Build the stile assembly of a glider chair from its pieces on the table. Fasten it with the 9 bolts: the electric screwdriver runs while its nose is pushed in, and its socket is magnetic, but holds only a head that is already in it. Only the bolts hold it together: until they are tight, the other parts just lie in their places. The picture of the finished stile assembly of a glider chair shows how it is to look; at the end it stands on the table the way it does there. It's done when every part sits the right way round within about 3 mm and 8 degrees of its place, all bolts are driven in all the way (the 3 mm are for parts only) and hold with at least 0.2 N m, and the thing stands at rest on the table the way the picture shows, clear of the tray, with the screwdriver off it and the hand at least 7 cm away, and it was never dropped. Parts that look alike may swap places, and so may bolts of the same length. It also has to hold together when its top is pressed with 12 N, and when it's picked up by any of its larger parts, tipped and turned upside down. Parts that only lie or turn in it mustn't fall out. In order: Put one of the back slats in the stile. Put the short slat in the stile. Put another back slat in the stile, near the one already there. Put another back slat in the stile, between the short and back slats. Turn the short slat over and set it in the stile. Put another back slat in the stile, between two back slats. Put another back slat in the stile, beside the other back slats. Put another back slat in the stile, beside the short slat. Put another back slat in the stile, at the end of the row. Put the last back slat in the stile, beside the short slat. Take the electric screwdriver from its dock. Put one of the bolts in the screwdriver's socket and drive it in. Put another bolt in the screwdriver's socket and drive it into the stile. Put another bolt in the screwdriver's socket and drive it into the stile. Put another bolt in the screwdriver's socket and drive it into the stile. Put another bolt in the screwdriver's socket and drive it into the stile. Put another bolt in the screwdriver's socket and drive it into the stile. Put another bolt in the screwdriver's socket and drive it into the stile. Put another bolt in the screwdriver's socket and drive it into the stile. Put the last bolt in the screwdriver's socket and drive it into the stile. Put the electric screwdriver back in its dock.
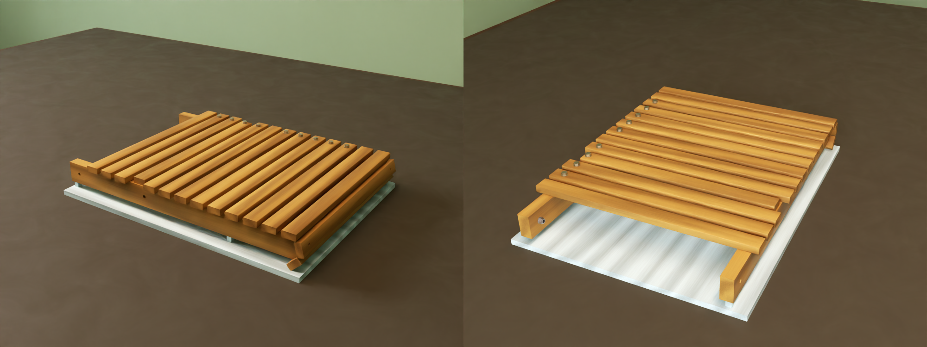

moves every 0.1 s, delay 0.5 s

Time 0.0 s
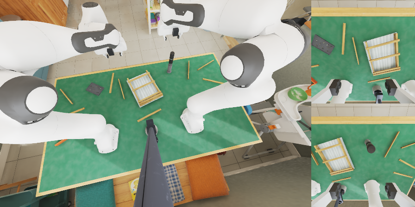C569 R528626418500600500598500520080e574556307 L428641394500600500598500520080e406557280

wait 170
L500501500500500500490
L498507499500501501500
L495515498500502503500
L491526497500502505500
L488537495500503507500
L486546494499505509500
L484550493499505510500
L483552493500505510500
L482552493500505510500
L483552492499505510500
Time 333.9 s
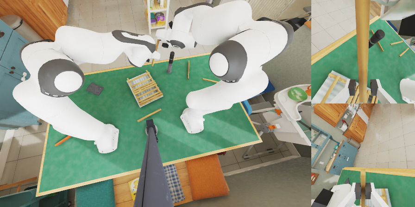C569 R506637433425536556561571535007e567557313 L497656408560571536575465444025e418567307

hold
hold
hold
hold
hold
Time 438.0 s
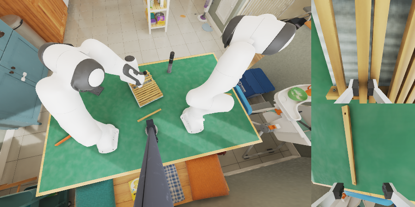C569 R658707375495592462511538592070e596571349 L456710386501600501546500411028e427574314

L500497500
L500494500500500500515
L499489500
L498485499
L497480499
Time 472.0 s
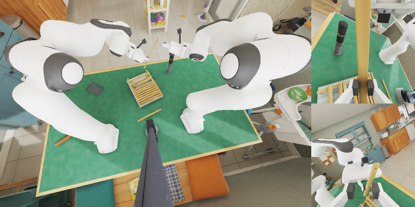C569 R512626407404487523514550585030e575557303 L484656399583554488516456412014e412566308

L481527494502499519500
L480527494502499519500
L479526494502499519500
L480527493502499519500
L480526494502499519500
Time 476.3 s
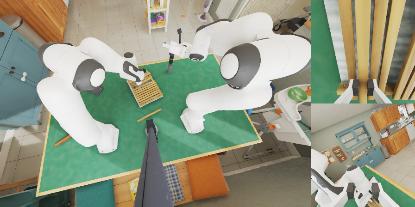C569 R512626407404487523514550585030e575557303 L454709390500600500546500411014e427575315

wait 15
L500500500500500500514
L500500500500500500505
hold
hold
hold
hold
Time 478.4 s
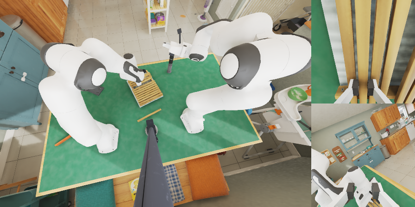C569 R512626407404487523514550585030e575557303 L453710390501600500546499411014e427575316

hold
L500498500
L500494500500500500515
L499488500
L498484499
L497480498
L497477498
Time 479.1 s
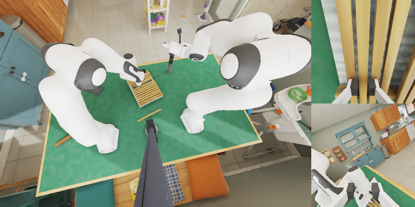C569 R512626407404487523514550585030e575557303 L453710390501600500546499411019e427575316

L497478499
L497484499500500500500
L499491499
hold
hold
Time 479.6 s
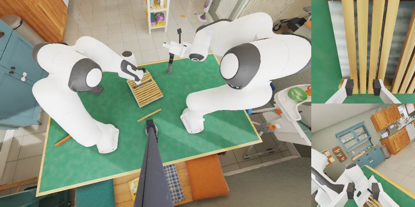C569 R512626407404487523514550585030e575557303 L453702390501600500546500411034e423570310

hold
hold
hold
hold
hold
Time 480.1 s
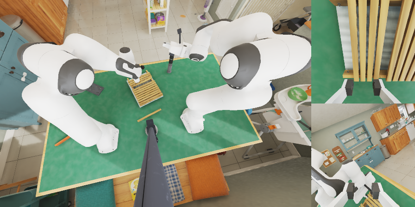C569 R512626407404487523514550585030e575557303 L452696389501600500546500411034e421568307

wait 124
R498500498499500499520 L499496500
R494501496497499498500 L499490500
R488502491493499498500 L499482498
R482504487489498497500 L496477493
R477505482486498495500 L491473485
R474506480484497494500 L485474475
R472506478483497494500 L483474468
R473507477483498493500 L482475466
R474507476483498493500 L483476469
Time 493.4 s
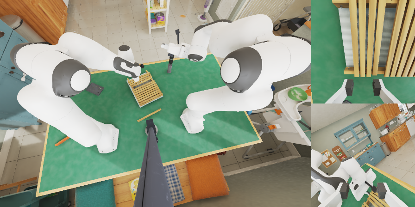C569 R508627403403492523514558580050e574557299 L451690388501600500546500411034e418565303

R476508477483499493500 L485481474
R478509477483499493500 L488486480
R481510477483500493500 L492491487
R482511477483500493500 L496494493
R483511478484501492500 L498498497
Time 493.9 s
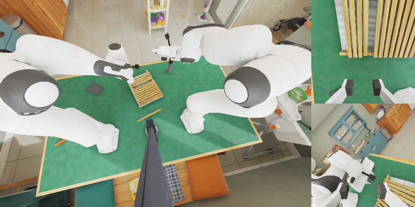C569 R494631392402509518518579559050e575558290 L442676373501600501546500411034e403558284

R485512478484501492500
R487513478484502492500
R489515478484502492500
R490515478484503492500
R492516478484503492500
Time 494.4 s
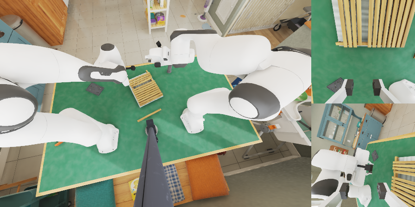C569 R483637380404527512529591531050e576560285 L439671367501600500546500411034e397557275

R493517477484503491500 L500500499
R495518478484504491500
R496519477485505491500
R498520477485506491500
R500520477486506491500
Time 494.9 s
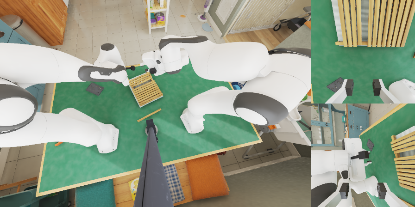C569 R477645368410543506543590501050e577560284 L439671367501600500546500411034e397557276

R502520478486506491500
R503521477486506490500
R505523477486506490500
R506524477487507490500
R508524477487508490500
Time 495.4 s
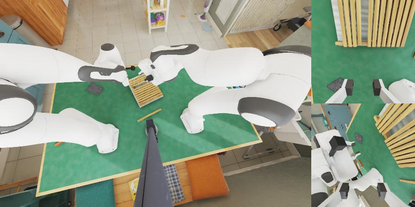C569 R476655356418558500555578471050e578560285 L439671366501600500546500411034e397557275

R510524477487508490500
R512526477487508489500
R513527478488509489500
R515528477489509489500
R517529477489509489500
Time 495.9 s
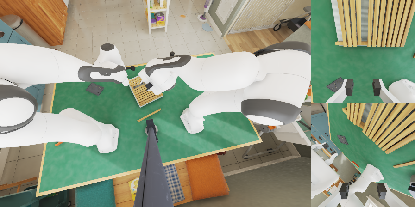C569 R479667344429571493561556445050e577559286 L439671366501600500546500411034e397557275

R518529478489509488500
R519529478490510488500
R520529478491510488500
R520529478491509489500
R517528482492508491500
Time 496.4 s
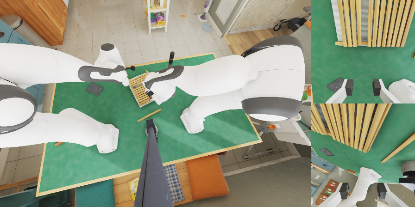C569 R487682331443581487559529424050e574558290 L439671366501600500546500411034e397557275

R512528487494506493500
R507524492497503496500
R503519497
R501512500
hold
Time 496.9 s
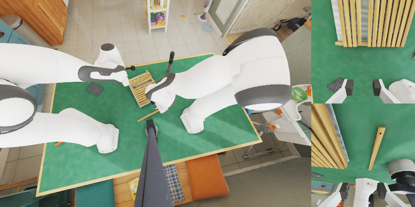C569 R497697320457588482547504412050e565558299 L439671366501600500546500411034e397557275

hold
hold
hold
hold
hold
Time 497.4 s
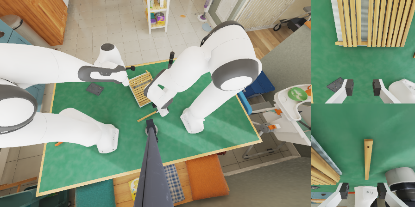C569 R499705318460589480545501411050e554560312 L439671366501600500546500411034e397557275

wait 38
R500500500499500500487
R501503497500499499500
R502507493501498498500
R502512490501498498500
R502516490501498498500
R502518492
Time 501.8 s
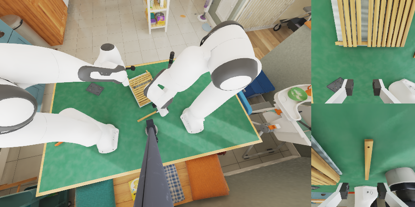C569 R499705318460589480545500411050e554560312 L439671366501600500546500411034e397557275

R501519495
R500517498
R500513500
R500509500
R500507500
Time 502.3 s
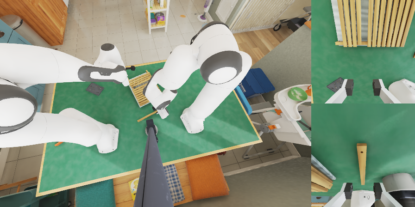C569 R500712314463591480548500412037e545564320 L439671366501600500546500411034e397557275

R500506500
R500505500
R501504500
R501502500
hold
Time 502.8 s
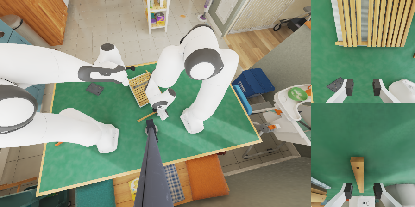C569 R500718313463591480548500412037e538568325 L439671366501600500546500411034e397557275

R500500500500499500463
R500500500
hold
hold
hold
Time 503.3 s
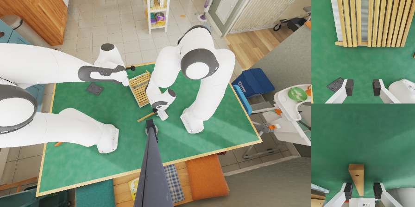C569 R500720313463591480548500412037e536570326 L439671366501600500546500411034e397557275

hold
hold
hold
hold
hold
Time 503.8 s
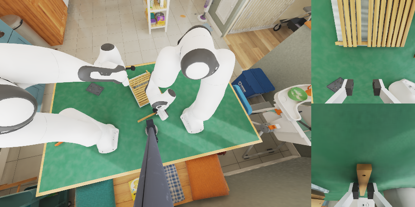C569 R500720313463591479548500412014e536570326 L439671366501600500546500411034e397557275

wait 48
L500500500500500500496
R500495500 L499499502499500498500
R500488500 L496497505498500496500
R499481500 L492494510496500492500
R499477500 L488492513494499489500
R498475502501499501500 L486490516492499486500
R496476506502498503500 L484488519491499485500
R493477511503496505500 L483487520491499484500
R490478516505495507500 L483487520491498483500
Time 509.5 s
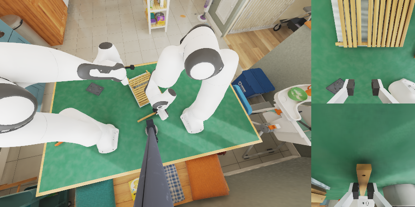C569 R500716313463591480548500412014e541566323 L437670368507600497546494411030e397557276

R486479522507493510500 L482488520491498483500
R483481527508491513500 L482488520490499484500
R481482529508490513500 L482487519490499484500
R480482529509491513500 L482487519490499484500
R480481529510491514500 L482488520490499483500
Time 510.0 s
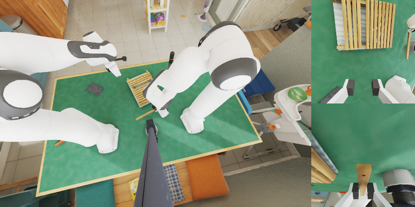C569 R497703318458589481552507415014e555559309 L429664378535592482542468415030e397558284

R481481529510491514500 L483488520490499483500
R481481529510492513500 L483488520490499484500
R480482529511492513500 L483488519489499484500e504524543
R480482529511492513500 L483489519489499483500
R481482529511493513500 L482489519489499484500
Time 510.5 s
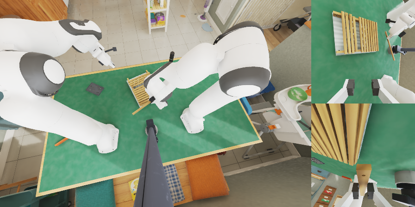C569 R487693333441580486562533429014e561558306 L419657389560573468529442424030e403562301

R481481529512494512500 L489492514491500486500
R481481528513494512500 L498497507493500489500
R480481528513494512500 L506501501495500493500
R481482529513495512500 L509504497
R481482530513496512500 L508503496
